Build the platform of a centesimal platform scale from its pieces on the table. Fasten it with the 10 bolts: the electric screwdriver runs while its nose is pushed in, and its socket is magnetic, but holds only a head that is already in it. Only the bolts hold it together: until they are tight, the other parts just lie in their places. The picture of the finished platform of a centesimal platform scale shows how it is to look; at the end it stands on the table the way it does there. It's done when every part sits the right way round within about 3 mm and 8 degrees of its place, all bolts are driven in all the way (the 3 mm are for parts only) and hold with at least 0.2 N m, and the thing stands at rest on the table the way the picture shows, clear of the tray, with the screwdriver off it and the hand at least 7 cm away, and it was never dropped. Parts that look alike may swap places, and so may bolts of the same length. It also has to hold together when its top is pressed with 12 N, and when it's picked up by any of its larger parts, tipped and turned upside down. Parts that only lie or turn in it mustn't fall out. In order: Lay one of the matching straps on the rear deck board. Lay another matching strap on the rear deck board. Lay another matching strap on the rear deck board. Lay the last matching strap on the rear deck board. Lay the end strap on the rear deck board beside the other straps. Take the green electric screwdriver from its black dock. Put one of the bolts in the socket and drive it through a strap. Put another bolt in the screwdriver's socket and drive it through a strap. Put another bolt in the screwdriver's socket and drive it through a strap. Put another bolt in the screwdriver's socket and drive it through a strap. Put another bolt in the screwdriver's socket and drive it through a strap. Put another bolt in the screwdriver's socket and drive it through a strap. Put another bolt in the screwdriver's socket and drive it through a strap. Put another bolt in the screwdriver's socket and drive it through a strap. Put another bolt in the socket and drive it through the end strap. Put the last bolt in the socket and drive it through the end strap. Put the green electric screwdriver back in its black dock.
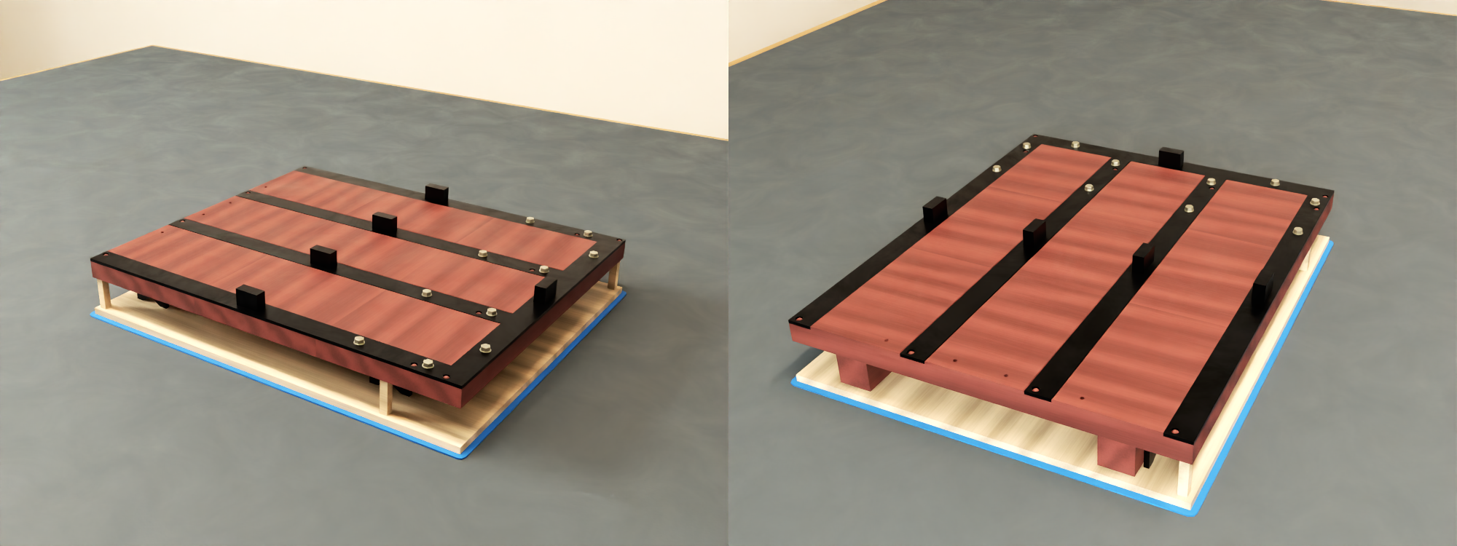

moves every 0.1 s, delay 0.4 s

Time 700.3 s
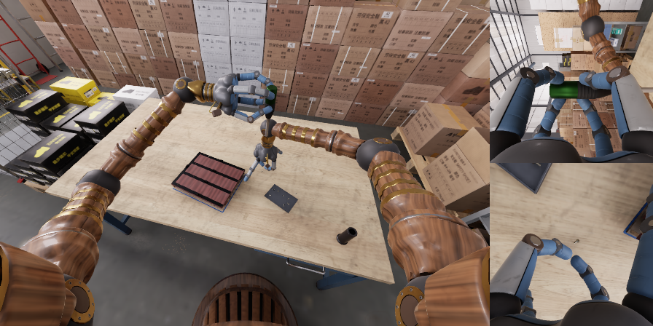C551 R527700407500600500432500573007t500487663i646500658m500513663r355500658e602600339 L519577380599500483488571430043t500533677i532501677m499471677r470499677e385620322 E500550

Lt497478488
Lt497478488
Lt497478488
Lt497478488
Lt497478488
Lt497478488
Lt497478488
Lt497478488
Lt497478488
Lt497478488
Lt497478488
Lt497478488
Lt497478488
Lt497478488
Lt497478488
Lt497478488
Lt497478488
Lt497478488
Lt497478488
Lt497478488
Lt497478488
Lt497478488
Lt497478488
Lt497478488
Lt497478488
Lt497478488
Lt497478488
Lt497478488
Lt497478488
Lt497478488
Lt497478488
Lt497478488
Lt497478488
Lt497478488
Lt497478488
Lt497478488
Lt497478488
Lt497478488
Lt497478488
Lt497478488
Lt497478488
Lt497478488
Lt497478488
Lt497478488
Lt497478488
Lt497478488
Lt497478488
Lt497478488
Lt497478488
Lt497478488
Lt497478488
Lt497478488
Lt497478488
Lt497478488
Lt497478488
Lt497478488
Lt497478488
Lt497478488
Lt497478488
Lt497478488
Lt497478488
Lt497478488
Lt497478488
Lt497478488
Lt497478488
Lt497478488
Lt497478488
Lt497478488
Lt497478488
Lt497478488
Lt497478488
Lt497478488
Lt497478488
Lt497478488
Lt497478488
Lt497478488
Lt497478488
Lt497478488
Lt497478488
Lt497478488
Lt497478488
Lt497478488
Lt497478488
Lt497478488
Lt497478488
Lt497478488
Lt497478488
Lt497478488
Lt497478488
Lt497478488
Lt497478488
Lt497478488
Lt497478488
Lt497478488
Lt497478488
Lt497478488
Lt497478488
Lt497478488
Lt497478488
Lt497478488
Lt497478488
Lt497478488
Lt497478488
Lt497478488
Lt497478488
Lt497478488
Lt497478488
Lt497478488
Lt497478488
Lt497478488
Lt497478488
Lt497478488
Lt497478488
Lt497478488
Lt497478488
Lt497478488
Lt497478488
Lt497478488
Lt497478488
Lt497478488
Lt497478488
Lt497478488
Lt497478488
Lt497478488
Lt497478488
Lt497478488
R499503498500501500500t500501500 Lt497478488
R497511496500503500500 Lt497478488
R495516494501504500500m500498499 Lt497478488
R495518494501504500500m500499500 Lt497478488
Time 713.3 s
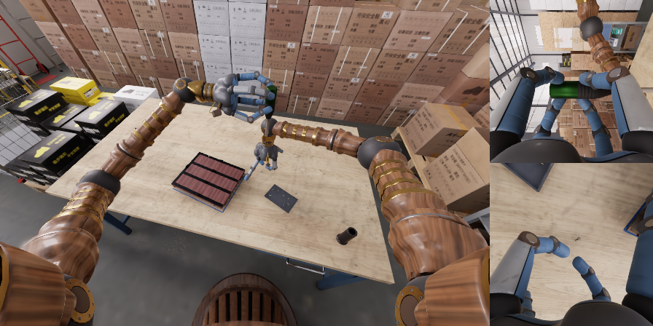C551 R528699408500600500432500573014t500483663i645500658m500517663r354500657e602600339 L519578380599500483488571430043t500533677i532501677m499471677r470499677e385620322 E500550

R496516495500503500500 Lt497478488
R497512497 Lt497478488
R499507499e494502501 Lt497478488
R500503498 Lt497478488
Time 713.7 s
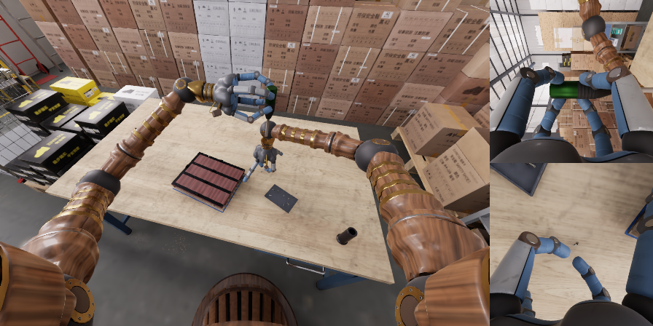C551 R526705406500600500435500576013t500484663i645500658m500516663r354500657e600604339 L519578380599500483488570430043t500533677i532501677m499471677r470499677e385620322 E500550

R500502498 Lt497478488
Lt497478488
Rt500500501 Lt497478488
Lt497478488
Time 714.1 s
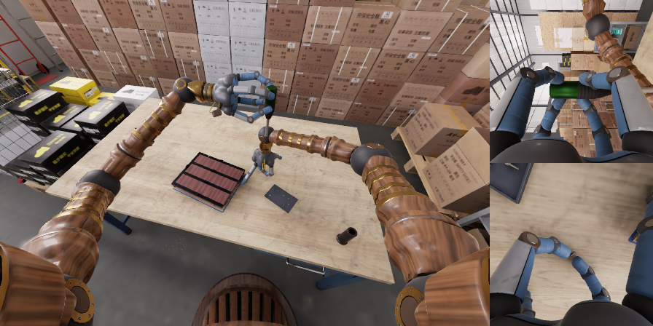C551 R525710406500600500437500577012t500484662i645500658m500515662r354500657e598606338 L519578380599500483488571430043t500533677i532501677m499471677r470499677e385620322 E500550

Lt497478488
Rm501501501 Lt497478488
Lt497478488
Lt497478488
Rm501501502 Lt497478488
Rt500500502 Lt497478488
Lt497478488
Lt497478488
Rt500499501 Lt497478488
Rm501502501 Lt497478488
Lt497478488
Lt497478488
Rm501502502 Lt497478488
Lt497478488
Lt497478488
Rt500498502 Lt497478488
Lt497478488
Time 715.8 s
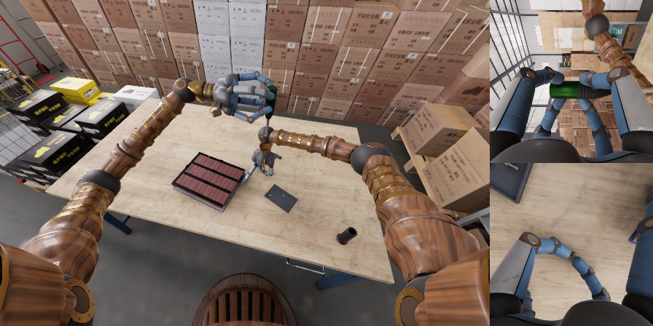C551 R525710406500600500437500578012t500484663i645500658m500515663r354500657e598606339 L519578381599500483488571430043t500533677i532501677m499471677r470499677e385620322 E500550

Lt497478488
Lt497478488
Lt497478488
Lt497478488
Lt497478488
Lt497478488
Lt497478488
Rt500498502m502503503 Lt497478488
Lt497478488
Lt497478488
Lt497478488
Lt497478488
Lt497478488
Lt497478488
R500503498500500500500 Lt497478488
Rt500497502 Lt497478488
Lt497478488
Rm502504503 Lt497478488
Lt497478488
Lt497478488
Lt497478488
Lt497478488
Lt497478488
Rt500498503 Lt497478488
Lt497478488
Rm502505504 Lt497478488
Lt497478488
Lt497478488
Rm502505503 Lt497478488
Lt497478488
Lt497478488
Rt500498502m502504503 Lt497478488
Rt500504501m500496501 Lt497478488
Rt500505500 Lt497478488
Rt500505500m500495500 Lt497478488
R501503498500500500500t500505500m500495500 Lt497478488
Rt500504500m500495500 Lt497478488
Rt500504500m500496500 Lt497478488
Rt500500499m500499500 Lt497478488
Rt500500499i498500501m500498499r504500503 Lt497478488
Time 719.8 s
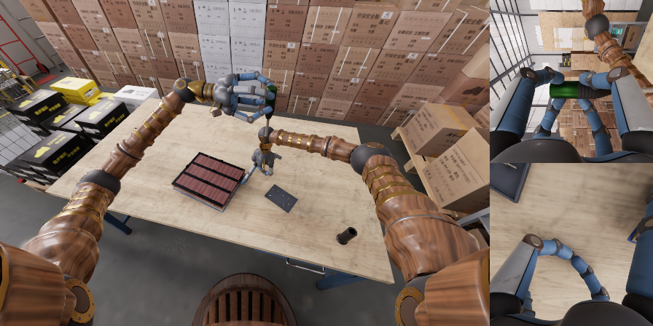C551 R525710406500600500437500578004t500489663i645500658m500512663r354500657e598606339 L519578381599500483488571430043t500533677i532501677m499471677r470499677e385620322 E500550

Rt500501500i497500503r505500504 Lt497478488
Rt500501500i497500503r505500504 Lt497478488
Ri499500501r504500503 Lt497478488
Rr504500503 Lt497478488
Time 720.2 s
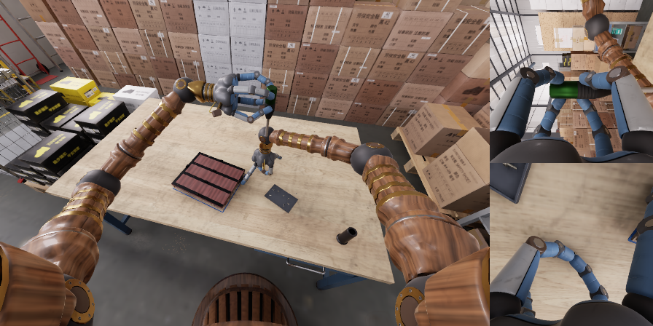C551 R525710406500600500437500578000t500493662i645500659m500509662r354500658e598606339 L519578380599500483488571430043t500533677i532501677m499471677r470499677e385620322 E500550

Ri498500501r503500503 Lt497478488
Lt497478488
Rr504500503 Lt497478488
Ri494500504r505500504 Lt497478488
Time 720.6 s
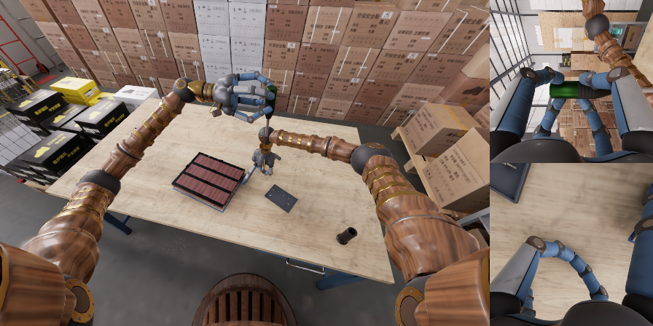C551 R525710406500600500437500578000t500493662i641500662m500509662r361500662e598606339 L519578380599500483488571430043t500533677i532501677m499471677r470499677e385620322 E500550

Lt497478488
Lt497478488
Lt497478488
Rr504500503 Lt497478488
Lt497478488
Lt497478488
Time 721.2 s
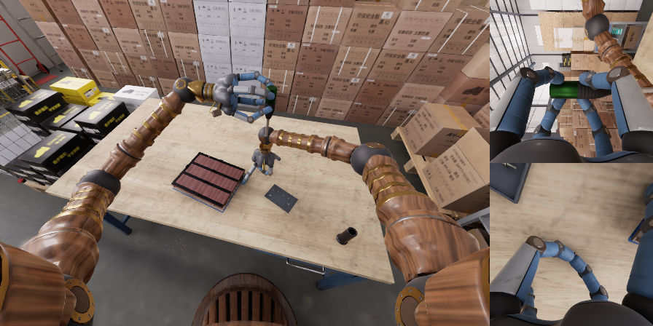C551 R525710406500600500437500578000t500493662i639500663m500508662r362500664e598606339 L519578380599500483488571430043t500533677i532501677m499471677r470499677e385620322 E500550

Lt497478488
Lt497478488
Lt497478488
Lt497478488
Lt497478488
Lt497478488
Lt497478488
Lt497478488
Lt497478488
R501499497 Lt497478488
R501497497 Lt497478488
R501494498 Lt497478488
R501492499i497499503 Lt497478488
R501490499 Lt497478488
R500490499 Lt497478488
Ri499500500 Lt497478488
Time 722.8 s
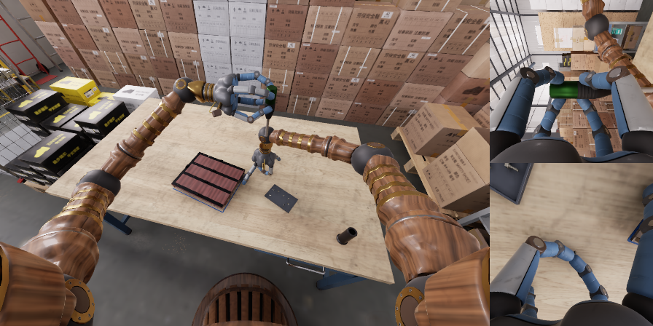C551 R525709405500600500437500578000t500493662i637501665m500508662r363500665e599606338 L519578380599500483488570430043t500533677i532501677m499471677r470499677e385620322 E500550

R500498499i501500499 Lt497478488
Ri500500499 Lt497478488
Lt497478488
Ri499500500 Lt497478488
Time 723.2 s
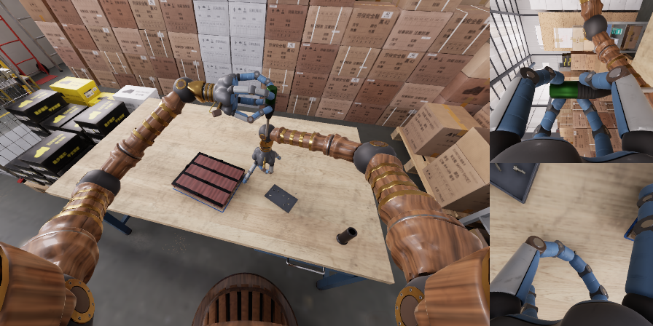C551 R525705405500600500437500578000t500493662i634500667m500508662r365500667e600604339 L519578380599500483488571430043t500533677i532501677m499471677r470499677e385620322 E500550

Lt497478488
Lt497478488
Lt497478488
Lt497478488
Lt497478488
Lt497478488
Lt497478488
Lt497478488
Lt497478488
Lt497478488
Lt497478488
Lt497478488
Lt497478488
Lt497478488
Lt497478488
Lt497478488
Lt497478488
Lt497478488
Lt497478488
Lt497478488
Lt497478488
Lt497478488
Lt497478488
Lt497478488
Lt497478488
Lt497478488
Lt497478488
Lt497478488
Lt497478488
Lt497478488
Lt497478488
Lt497478488
Lt497478488
Lt497478488
Lt497478488
Lt497478488
Lt497478488
Lt497478488
Lt497478488
Lt497478488
Lt497478489
Lt497478489
Lt497478488
Lt497478488
Lt497478488
Lt497478488
Lt497478488
Lt497478488
Lt497478489
Lt497478489
Lt497478488
Lt497478488
Lt497478488
Lt497478488
R500498499 L501499499t497478488
R500489499 L508499498t497478489
R501479498501501501500 L517498497t497478489
R504468495502504507500e522490494 L523498497t497478488
R506462491503507513500 L525498497t497478488
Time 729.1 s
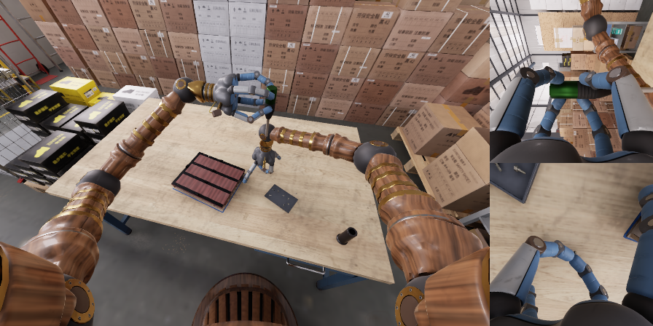C551 R525705405500600500437500578000t500493662i634500667m500508662r365500667e600604339 L519578380599500483488570430043t500533677i532501677m499471677r470499677e385620322 E500550

R509462488505511519500 L522498497t497478488
R510468484505514525500 L516498497t497478489e507495507
R511472483504515528500 L508498498t497478489
R510474483503514528500e543536442 Lt497478488
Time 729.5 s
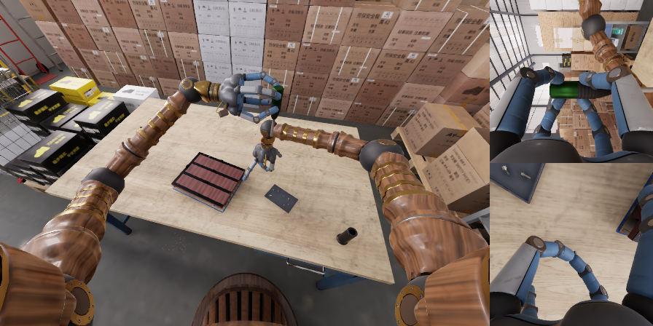C551 R526697404496600502439496579000t500493662i634500667m500508662r365500667e606601337 L525578380598500483487570430043t500533677i532501677m499471677r470499677e389619324 E500550

R509475483502514529500 Lt497478488r532519479
R509476484501513529500 Lt497478488
R509476484499511530500e511546439 Lt497478489
R508477483498510531500 Lt497478489
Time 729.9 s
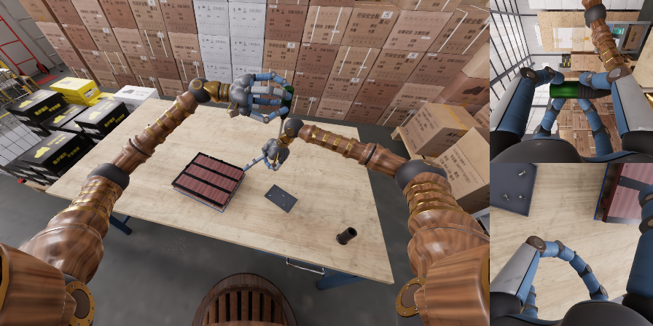C551 R528681398460590514465471589000t500493662i634500666m500508662r365500667e633612312 L532577380598500483487570430043t500533677i532501677m499471677r470499677e391618327 E500550

R508477484498510531500 Lt497478489
R507476484497508531500e482547448 Lt497478489
R507477484496506531500 Lt497478489
R507478484495505531500 Lt497478489
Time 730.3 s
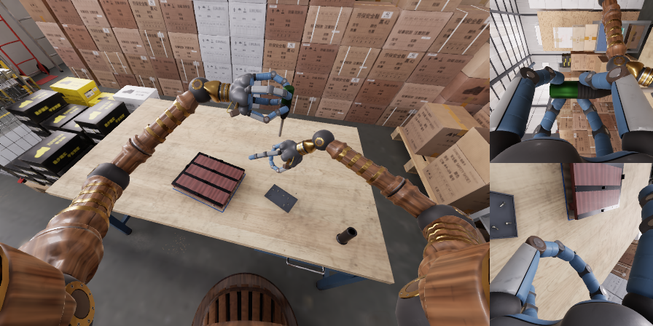C551 R532669392429566525498463593000t500493662i634500666m500508662r365500667e640632285 L532577380599500483488570430043t500533677i532501677m499471677r470499677e391618327 E500550

R506478484495503531500 Lt497478489
R505479485495502530500e459535473 Lt497478489m519533479
R504481487496501527500 Lt497478489r532519480
R503484489496499522500 Lt497478489
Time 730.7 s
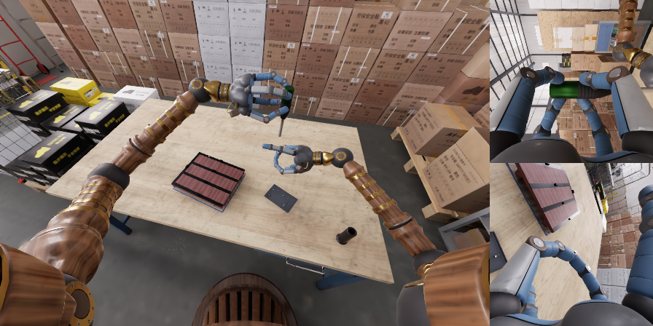C551 R535658385410530532524473593000t500493662i634500666m500508662r365500667e630651263 L532577380599500483487570430043t500533677i532501677m499471677r470499677e391618327 E500550

R502488492497498517500 Lt497478489
R502492495499499512500 Lt497478489
R501495497500499506500 Lt497478489
Lt497478489
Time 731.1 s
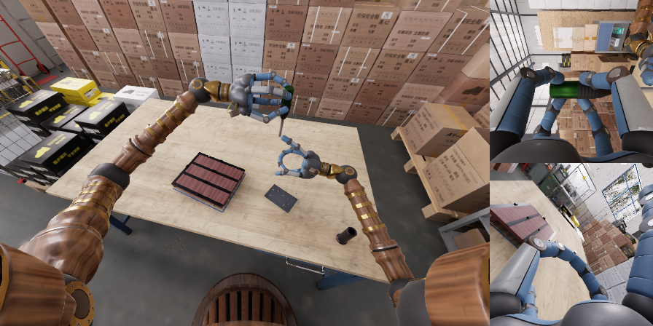C551 R537648380406494534535493594000t500493662i634500666m500508662r365500667e615664252 L532577380598500483487571430043t500533677i532501677m499471677r470499677e391618328 E500550

Lt497478489
Lt497478488
R499499498 Lt497478488
Lt497478489
